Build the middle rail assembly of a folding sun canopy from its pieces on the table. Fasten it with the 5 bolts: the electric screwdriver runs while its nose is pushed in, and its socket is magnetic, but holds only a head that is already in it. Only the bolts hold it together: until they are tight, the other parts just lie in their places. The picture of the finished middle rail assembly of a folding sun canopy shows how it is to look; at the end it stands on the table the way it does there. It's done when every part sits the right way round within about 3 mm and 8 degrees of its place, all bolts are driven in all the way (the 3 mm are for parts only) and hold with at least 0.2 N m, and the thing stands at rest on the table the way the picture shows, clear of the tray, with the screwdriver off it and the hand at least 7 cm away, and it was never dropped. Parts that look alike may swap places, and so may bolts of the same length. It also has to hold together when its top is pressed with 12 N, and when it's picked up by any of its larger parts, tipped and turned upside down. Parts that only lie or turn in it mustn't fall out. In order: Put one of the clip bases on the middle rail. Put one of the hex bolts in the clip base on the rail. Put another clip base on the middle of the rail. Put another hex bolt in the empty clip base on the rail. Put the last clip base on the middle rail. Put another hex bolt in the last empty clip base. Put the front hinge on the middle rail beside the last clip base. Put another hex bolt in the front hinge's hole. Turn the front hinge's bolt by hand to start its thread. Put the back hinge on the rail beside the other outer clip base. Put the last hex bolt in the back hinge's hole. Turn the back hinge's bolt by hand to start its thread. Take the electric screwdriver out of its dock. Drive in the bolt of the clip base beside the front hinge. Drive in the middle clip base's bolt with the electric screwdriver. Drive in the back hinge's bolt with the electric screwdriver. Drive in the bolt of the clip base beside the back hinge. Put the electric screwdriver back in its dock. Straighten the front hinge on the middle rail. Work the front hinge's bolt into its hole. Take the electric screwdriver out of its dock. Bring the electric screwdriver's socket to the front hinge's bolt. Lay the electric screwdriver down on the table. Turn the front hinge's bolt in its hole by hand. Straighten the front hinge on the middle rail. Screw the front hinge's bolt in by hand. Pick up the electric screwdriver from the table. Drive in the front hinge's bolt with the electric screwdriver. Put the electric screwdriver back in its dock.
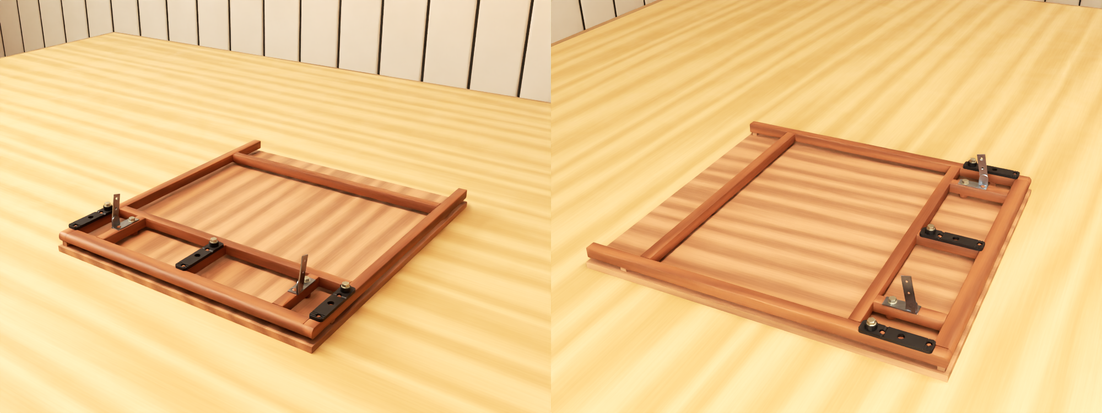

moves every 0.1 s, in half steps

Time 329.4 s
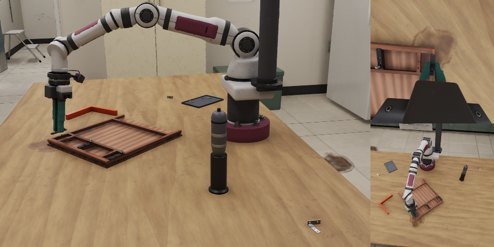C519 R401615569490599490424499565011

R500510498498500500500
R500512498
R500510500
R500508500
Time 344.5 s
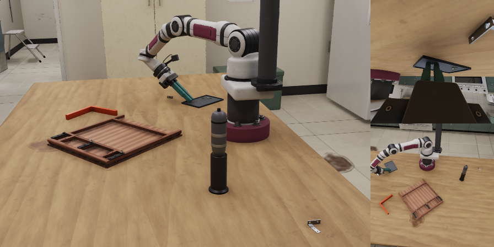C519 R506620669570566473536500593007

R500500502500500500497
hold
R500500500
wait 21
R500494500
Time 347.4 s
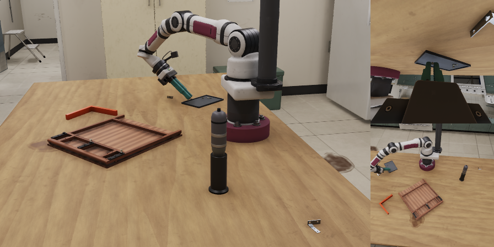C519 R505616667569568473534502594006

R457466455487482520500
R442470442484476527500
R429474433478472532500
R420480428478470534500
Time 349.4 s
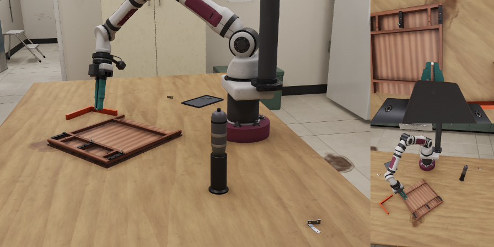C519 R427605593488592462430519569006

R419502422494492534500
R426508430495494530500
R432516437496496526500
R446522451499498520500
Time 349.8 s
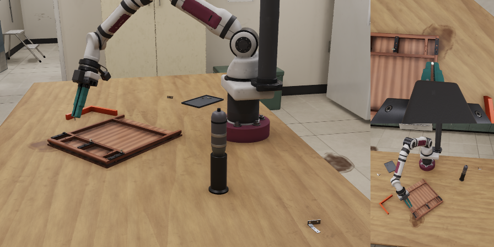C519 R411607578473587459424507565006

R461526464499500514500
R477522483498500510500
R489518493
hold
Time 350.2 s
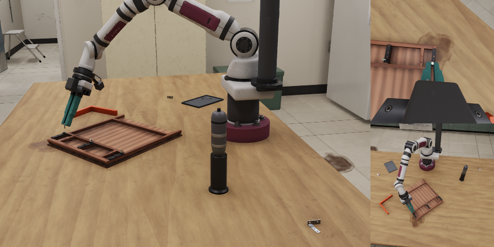C519 R406612573467585459424502564006

R500504500
hold
hold
hold
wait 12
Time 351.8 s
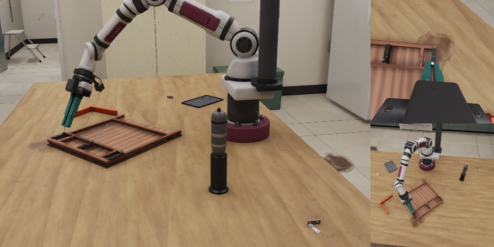C519 R406612573467585458424502565006

R498502500502500500500
R498506500502500502500
R496508499502500502500
R498508500502500502500
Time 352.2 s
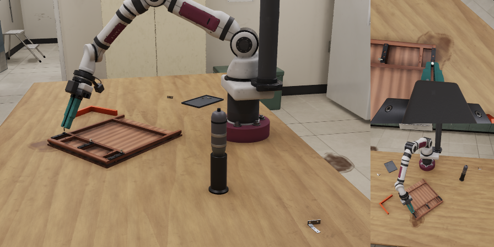C519 R405613573466585459424500565006

R498506500
R498506500
hold
R498504500
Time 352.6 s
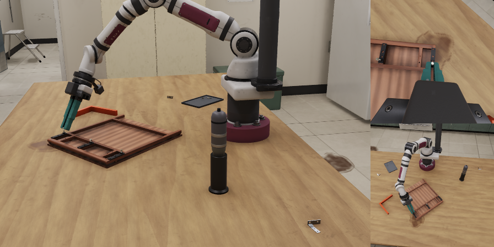C519 R405614573465585460424500565006

hold
R500502500
R502500500
hold
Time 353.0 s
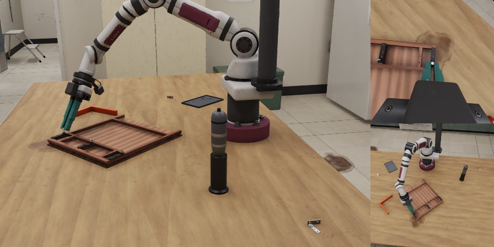C519 R405615573465585460424500565006

hold
R498500500
hold
R500502500
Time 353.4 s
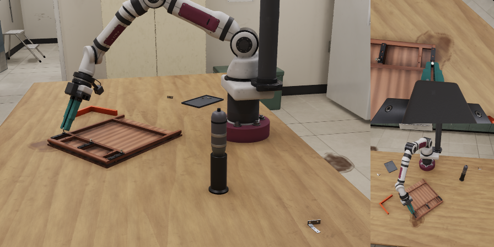C519 R405615573465585460424500565006

hold
R502504500
R500504500
R500504500
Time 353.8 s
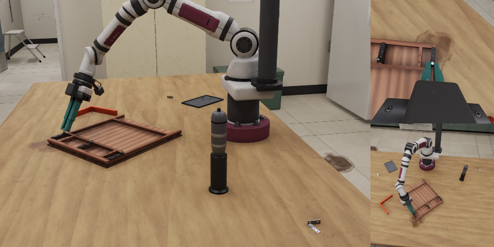C519 R405615573465585460424500565006

hold
R500502500
hold
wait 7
R500500500500500500507
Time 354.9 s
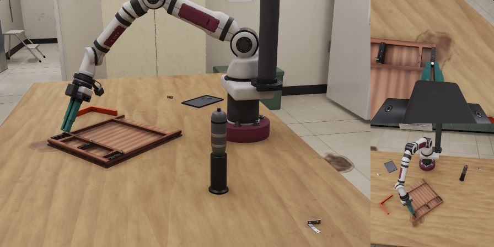C519 R405616573465585460424500565006

hold
hold
hold
hold
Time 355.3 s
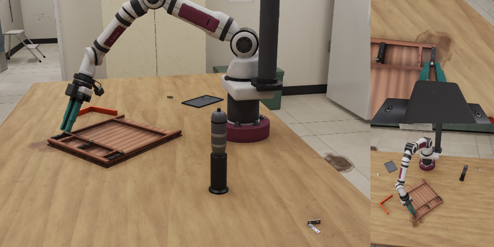C519 R405616573465585460424500565013

hold
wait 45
R500498500
R502492502
R506484508500502500500
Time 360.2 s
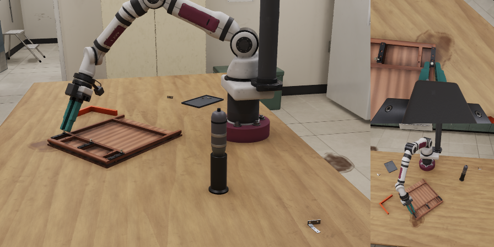C519 R405615573465585460424500565013

R514478520500504498500
R523474534503508497500
R534472551503514495500
R544472567504520493537
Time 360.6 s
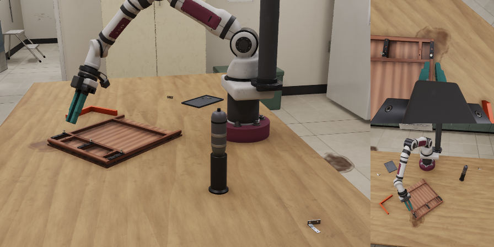C519 R410610580464586463428500569013

R553480582507526489500
R560488589507530487500
R565490593507530487500
R567490595507530485500
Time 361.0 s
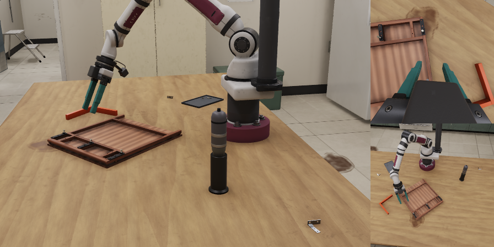C519 R422606597464589473443502582050

R566492597507530485500
R564494597506532485500
R566496597506532485500
R568498598506532485500
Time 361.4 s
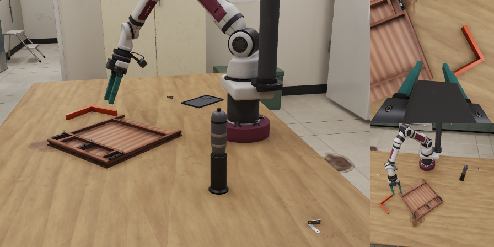C519 R435604617468593484463503593050

R568500598506532485500
R568502600504532484500
R568502598504532484500
R570502596504532484500
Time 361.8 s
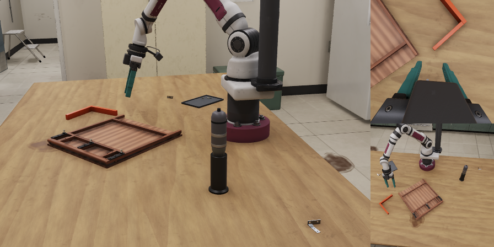C519 R449604637474596492485504599050

R569504594504532484500
R568506596504534484500
R567508595504534484500
R565510595502532484500
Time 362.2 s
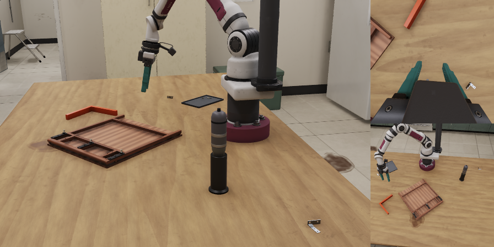C519 R463605656482598498508503600050

R567514595502532484500
R569514594502532484500
R569514592502532484500
R566516589501532486500
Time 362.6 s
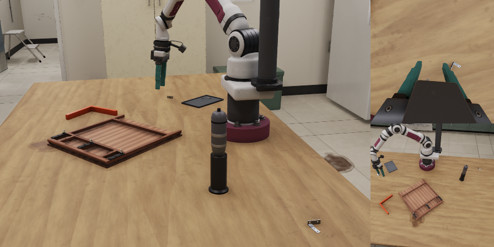C519 R477608675492600500530502595050

R559522581501528488500
R548528568500522490500
R534532551502516492500
R520532531503510495500
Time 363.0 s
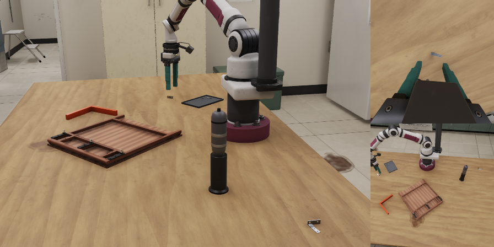C519 R487613689499600500546501589050

R509526514
R501516504
R500508502500502500500
hold
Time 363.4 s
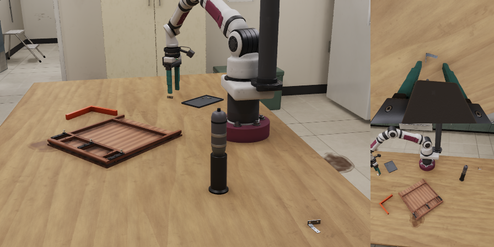C519 R488617691500600500548499588050

R500500500
hold
hold
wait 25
R502504502500498500500
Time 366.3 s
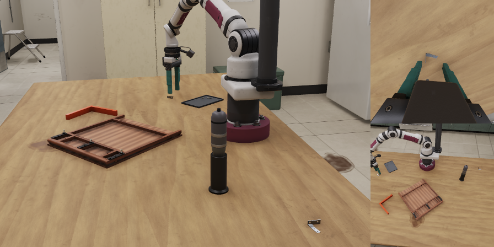C519 R488617691500600500548499588050

R503506505
R505508507
R506506508
R506506510500498500500
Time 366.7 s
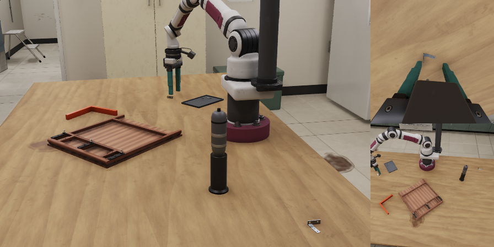C519 R489618692500600500547500588050

R504506509
R503508505
R502510500
R500512500
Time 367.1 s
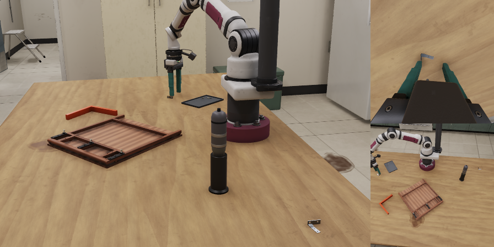C519 R490620693500600500546500589050

R500512502
hold
R500500500
hold
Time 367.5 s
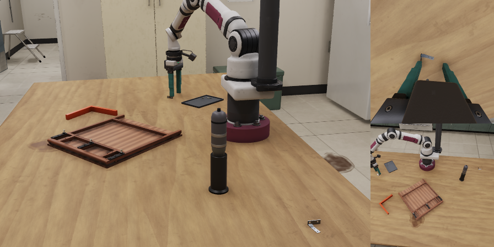C519 R490621693500600500546500589050

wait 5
R500502500
hold
R497502497
R495502495
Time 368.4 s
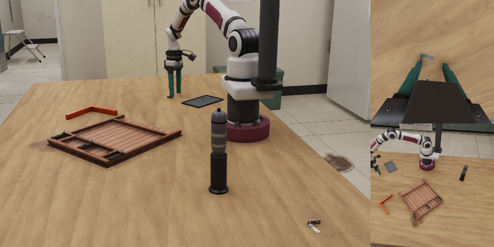C519 R490621693500600500546500589050

R495504493
R499504494
R501506496
R500506500
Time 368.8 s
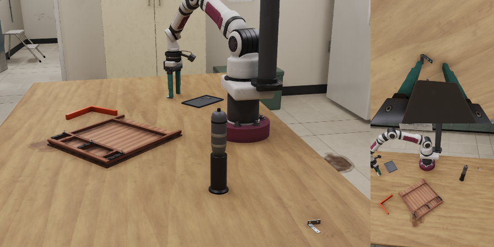C519 R489621691500600500546500589050

R500506500
R500504500
R500498500
R498490502
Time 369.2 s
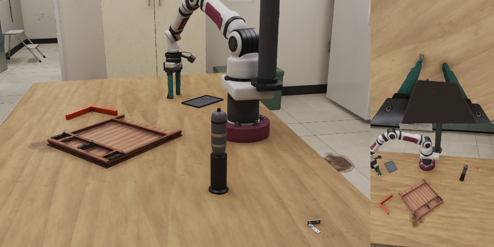C519 R489622691500600500546500589050

R498476502
R498468500
R493466494
R485470493500500500494
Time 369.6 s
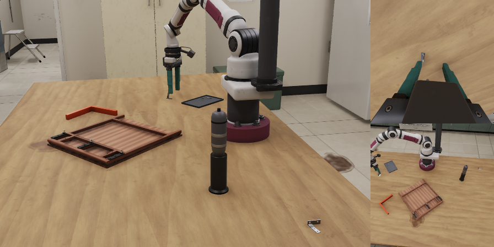C519 R488616691500600501546499589050

R478480489
R473488486500500500494
R476496488500500500494
R483498492
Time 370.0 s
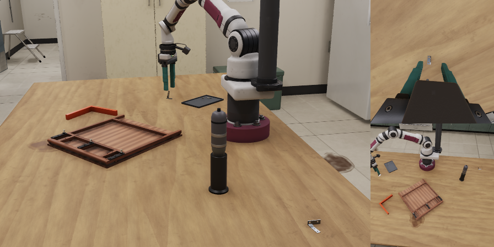C519 R484613689501600501546499589044

R491500496500500500494
R498500498500500500494
hold
R500500500500500500494
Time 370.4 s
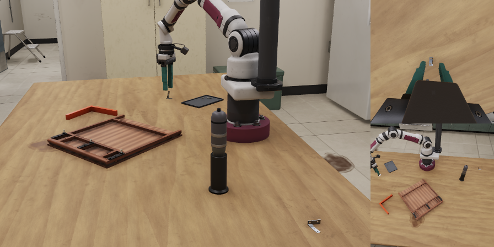C519 R483613688501600501546499589032

hold
hold
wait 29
R500500500500500500488
R500502500
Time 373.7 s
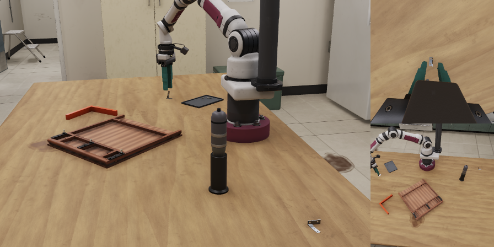C519 R482613688501600501546499589022

R500506500
R500512502
R500516502500498500500
R500520502
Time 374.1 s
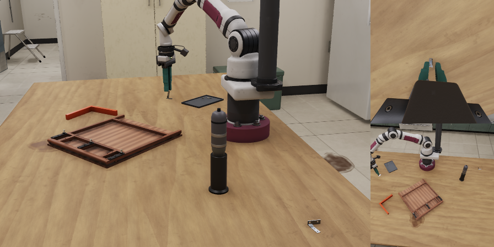C519 R482615688501600501546499589014

R502522500
R502520500
R500514500
hold
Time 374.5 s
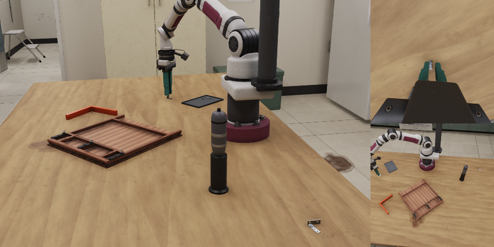C519 R483619689501600501545499589014

hold
R500500500500500500486
hold
hold
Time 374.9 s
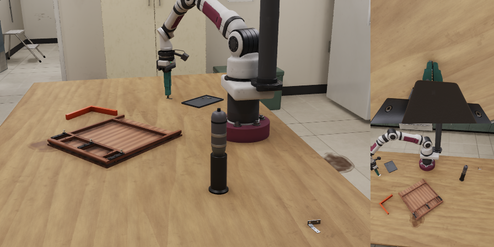C519 R482619689501600501545499589000

hold
hold
hold
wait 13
R500494500
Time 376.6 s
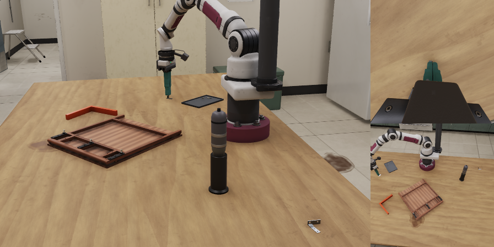C519 R482619689501600501545499589000

R500488498
R497476493500498500500
R491464486500496500500
R480460469500490500500
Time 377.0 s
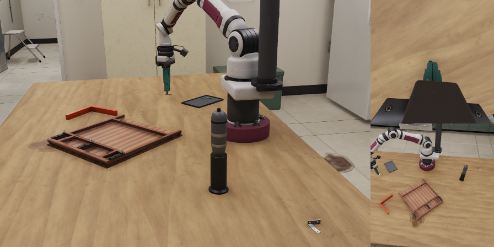C519 R481614687501600501544499590000

R469462448500484500500
R456470431500478500500
R447478418498474500500
R443482409498472500500
